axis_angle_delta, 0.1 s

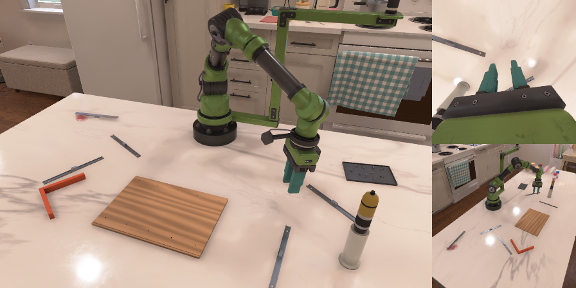R 324 326 98, 3 -9 -100, -89 -45 2, 31. Camera 988 351 632, -79 -28 -54, -33 95 -1

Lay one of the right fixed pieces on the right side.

position: -2.3 4.7 -1.7; rotation: 0.19 0.08 0.98 9.7
